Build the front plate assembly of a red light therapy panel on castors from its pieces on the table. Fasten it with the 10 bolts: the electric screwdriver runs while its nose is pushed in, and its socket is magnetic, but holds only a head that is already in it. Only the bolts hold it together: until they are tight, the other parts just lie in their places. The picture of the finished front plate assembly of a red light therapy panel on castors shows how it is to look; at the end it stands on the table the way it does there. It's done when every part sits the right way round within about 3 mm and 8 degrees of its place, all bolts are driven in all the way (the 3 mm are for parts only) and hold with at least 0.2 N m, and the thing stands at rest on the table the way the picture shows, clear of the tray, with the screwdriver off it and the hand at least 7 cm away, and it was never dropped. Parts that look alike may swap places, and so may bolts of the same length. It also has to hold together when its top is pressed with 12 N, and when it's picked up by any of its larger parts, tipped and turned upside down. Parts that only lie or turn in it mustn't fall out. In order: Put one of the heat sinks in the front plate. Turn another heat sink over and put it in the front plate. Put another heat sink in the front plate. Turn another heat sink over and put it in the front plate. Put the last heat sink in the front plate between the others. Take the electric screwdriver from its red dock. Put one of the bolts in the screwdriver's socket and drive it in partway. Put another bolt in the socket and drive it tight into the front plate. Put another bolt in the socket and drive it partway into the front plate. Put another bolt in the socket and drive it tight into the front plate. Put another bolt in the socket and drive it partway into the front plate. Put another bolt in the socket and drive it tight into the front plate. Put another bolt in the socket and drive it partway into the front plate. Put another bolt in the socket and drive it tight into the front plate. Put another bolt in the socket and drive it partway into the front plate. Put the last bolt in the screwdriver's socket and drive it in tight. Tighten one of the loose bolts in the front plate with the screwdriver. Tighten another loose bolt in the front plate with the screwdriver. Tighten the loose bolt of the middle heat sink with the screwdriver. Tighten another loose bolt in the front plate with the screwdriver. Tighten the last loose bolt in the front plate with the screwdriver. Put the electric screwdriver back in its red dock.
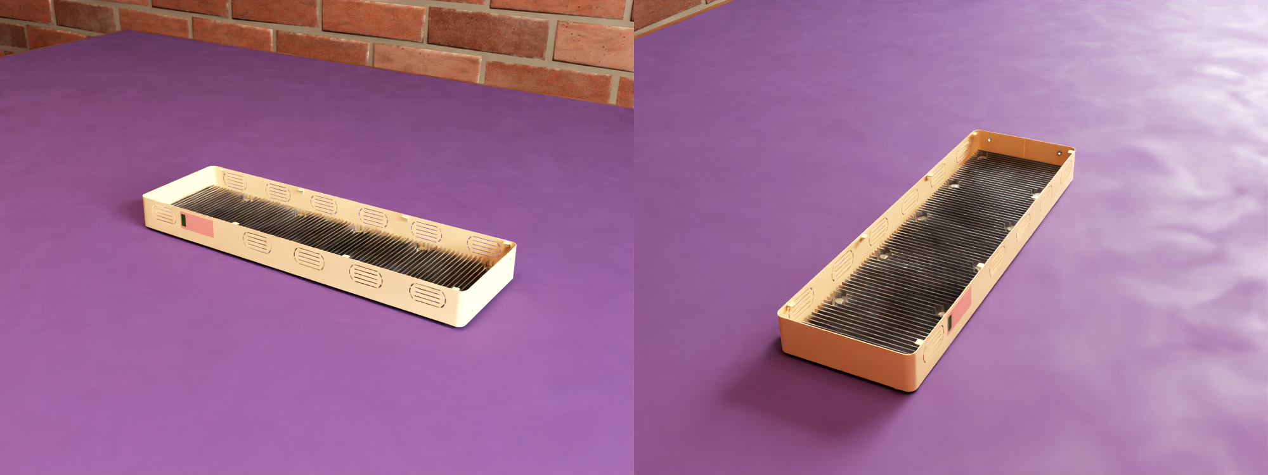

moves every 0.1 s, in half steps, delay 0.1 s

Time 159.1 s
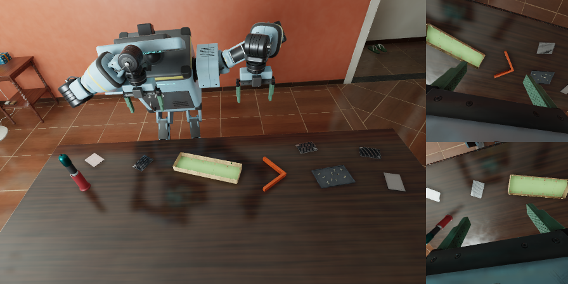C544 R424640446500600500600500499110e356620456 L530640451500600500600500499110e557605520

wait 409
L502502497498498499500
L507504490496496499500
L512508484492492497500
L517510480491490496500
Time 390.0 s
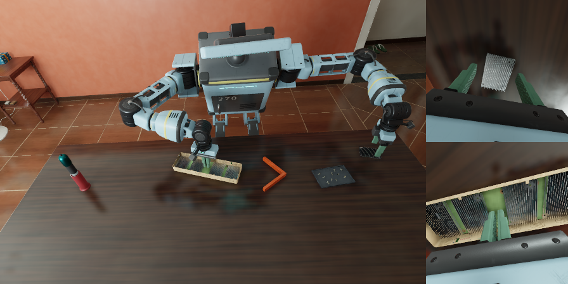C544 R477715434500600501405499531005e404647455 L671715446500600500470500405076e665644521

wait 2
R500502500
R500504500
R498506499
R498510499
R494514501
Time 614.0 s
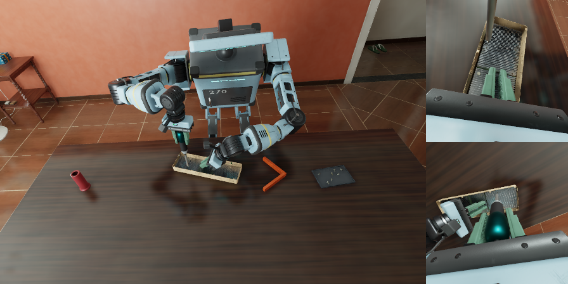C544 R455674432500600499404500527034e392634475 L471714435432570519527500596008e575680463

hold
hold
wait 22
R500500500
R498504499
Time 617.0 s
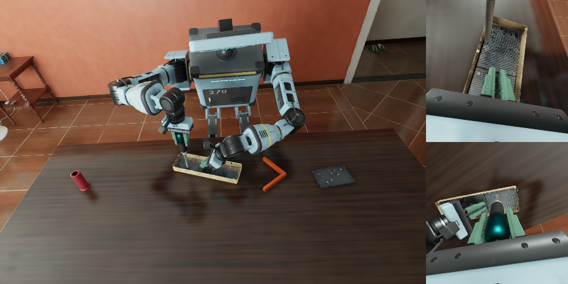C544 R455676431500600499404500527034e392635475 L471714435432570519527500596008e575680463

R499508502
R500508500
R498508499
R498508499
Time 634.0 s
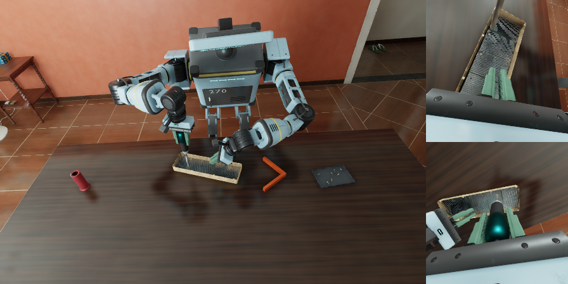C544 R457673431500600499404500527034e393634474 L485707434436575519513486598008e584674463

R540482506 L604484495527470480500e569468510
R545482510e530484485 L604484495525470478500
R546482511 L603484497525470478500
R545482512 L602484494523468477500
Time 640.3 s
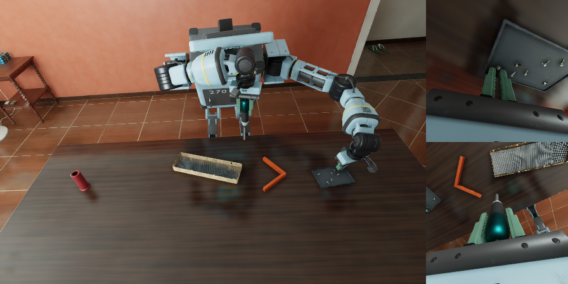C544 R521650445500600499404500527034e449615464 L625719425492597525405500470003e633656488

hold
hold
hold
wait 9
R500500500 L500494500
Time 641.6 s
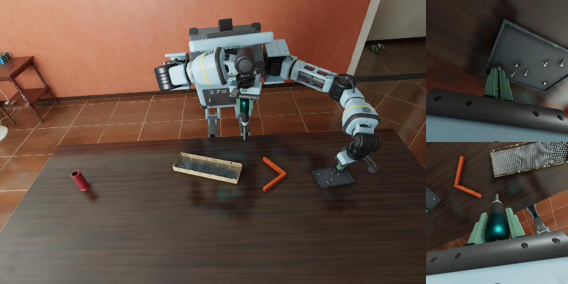C544 R521650445500600499404500527034e449615464 L625719425492597525405500470002e633656488

L500488500
R500500500 L492480501498506503500
R500502500 L479476505497512508500
R500502500 L457476509497524518500
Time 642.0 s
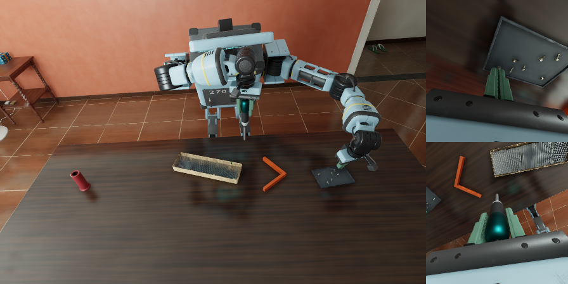C544 R521651445500600499404500527034e449615464 L624716425491597524404498473002e634655488

R500502500 L439478511496536527500
R500502500 L420484512493546534500
R500504500 L408488516488552541500
R500504500 L400490517484554543500e504506505
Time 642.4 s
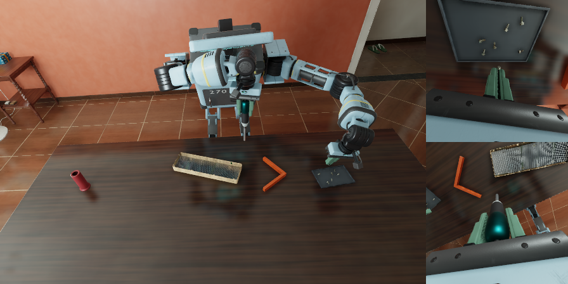C544 R521652445500600499404500527034e448615464 L609712428478594524403476503002e635655490

R500502500 L397490518483554544500
R500502500 L397490518479554544500
R500504500 L394494518476554544500
R500504500 L394492518473552545500
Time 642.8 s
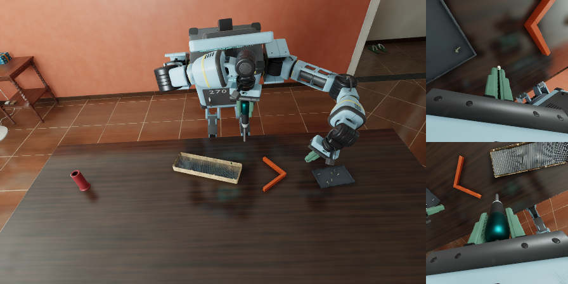C544 R521653445500600499404500527034e448616463 L587710432458587524425451545002e636658491

R500502500501500498500 L396492519470550542500
R500502500 L400490517467546543500
R500502500 L400488517464544543500e491524496
R500504500 L400488517462544544500
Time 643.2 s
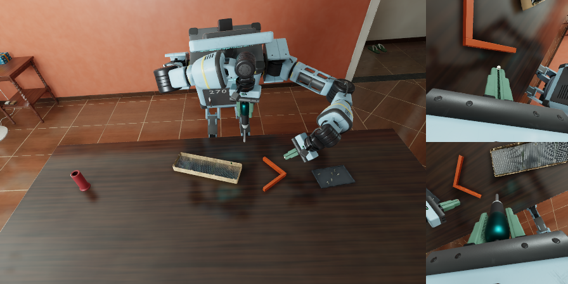C544 R521654445500600500404500527034e448616463 L564708436440576524466448578002e634664490

R500504500 L401488518457542543500
R500504500 L401490518456538542500
R500504500 L403490520457534540500
R500504500 L408492519460530536500e478534489
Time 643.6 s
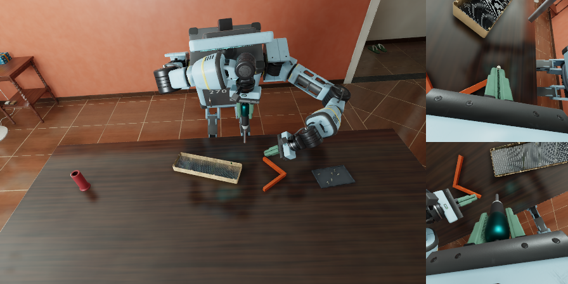C544 R521655445500600500404500527034e448617463 L542705440425562523507473596002e631671489

R500502500 L418492515466524530500
R499502502 L435494513477516523500
R499502502 L451496510486508512500
L467500509494504505500
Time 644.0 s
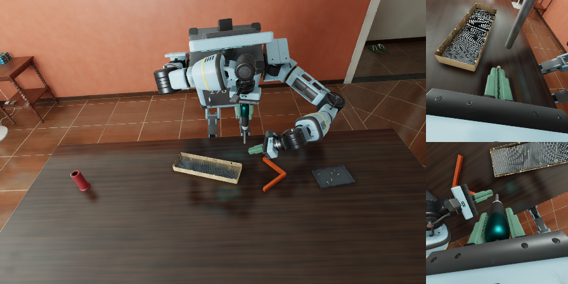C544 R521656445500600500404500527034e447617463 L525704443417551523525498597002e625678486

R500500500 L479500505
L490502503
hold
hold
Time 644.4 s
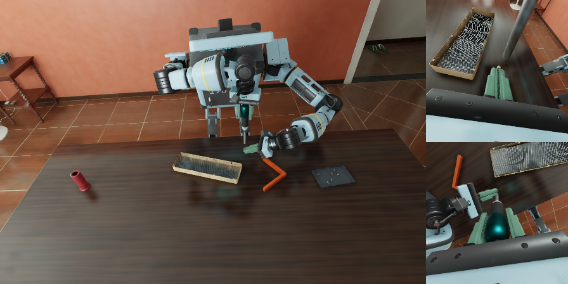C544 R521656445500600500404500527034e447618462 L521704444417550523527500596002e623679485

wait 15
R498502499500504500500
R495512497500518500500
R495522494500532500500
R496524495500538500500
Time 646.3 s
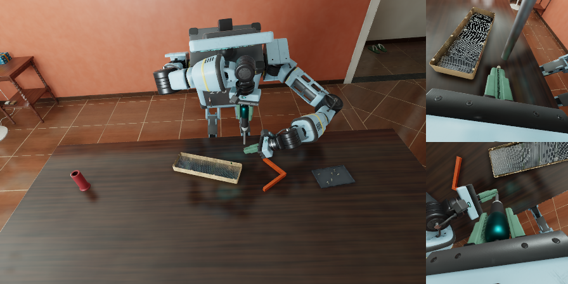C544 R521658445500600500405500532034e447618462 L521704444417550523527500596002e623679485

R498522499500540500500
R500516500500540500500
R502510501500532500500 L500498500
R499504502500516500500
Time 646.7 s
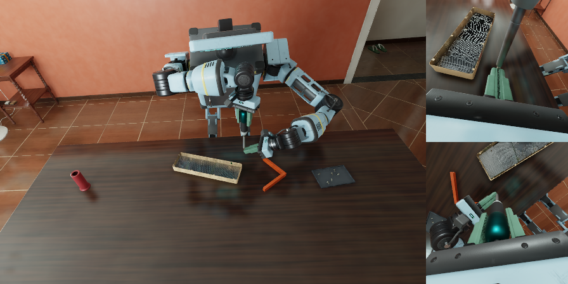C544 R520663444500600500419500559034e446619462 L521704444417550523527500596002e623680485

R499502502500500500500
R500500500500482500500
R500502500500464500500
R500502500500446500500
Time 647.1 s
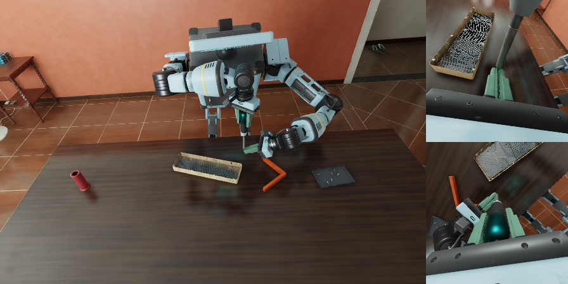C544 R520664444500600500420500560034e445620462 L521704444417551523527500596002e623679485

R500502500500432500500
R502502501500428500500
R502502501500426500500 L500498500499500502500
R502502501500428500500
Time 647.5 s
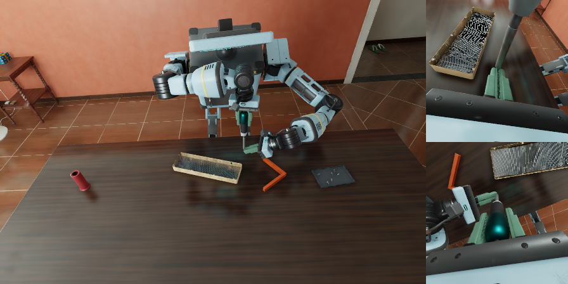C544 R520664444500600499401500516034e446622461 L521704444417551523527500596002e623679485

R502502501500428500500
R500502500502428501500
R500502500502434501500
R499502502500450500500
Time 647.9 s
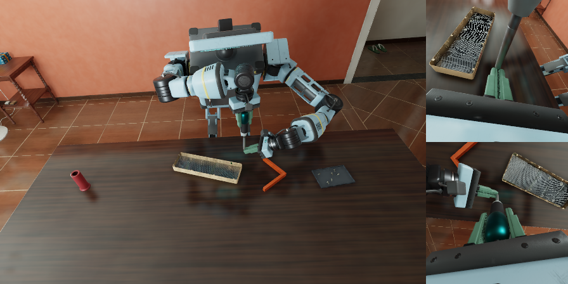C544 R520664444501600499407500462034e446625460 L521704444417551523527500596002e623680485

hold
R498502499500522500500
R498502499502558501500
R498502499502574501500e499484504
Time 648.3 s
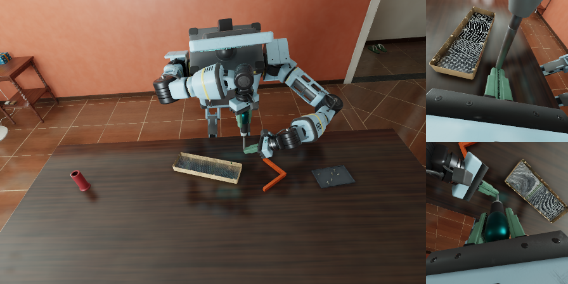C544 R520664444501600499414500449034e446626460 L521704444417551523527500596002e623680485

R499500502500574500500
R499500502499574502500
R500502500499572502500
R500502500500572500500
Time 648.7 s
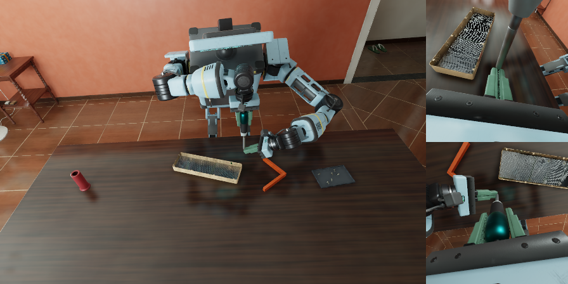C544 R520664444500600499400500503034e445623461 L521704444417551523527500596001e623679485

R499500502500570500500
R499500502500560500500
R500500500500546500500
R500500500500518500500
